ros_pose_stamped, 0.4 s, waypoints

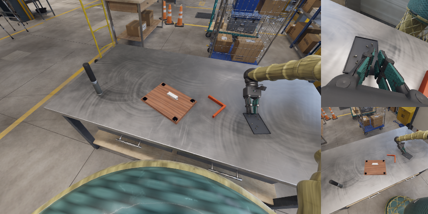R 704 -434 47, -86 -6 -50, -6 100 0, 12. Camera 126 14 664, 63 12 -77, 19 -98 0
pose: {position: {x: 0.7038, y: -0.4340, z: 0.0468}, orientation: {x: 0.027, y: -0.865, z: 0.016, w: 0.500}}
gripper: {position: 0.0119}

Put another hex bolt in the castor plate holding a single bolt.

pose: {position: {x: 0.6998, y: -0.4354, z: 0.0359}, orientation: {x: 0.027, y: -0.865, z: 0.016, w: 0.500}}
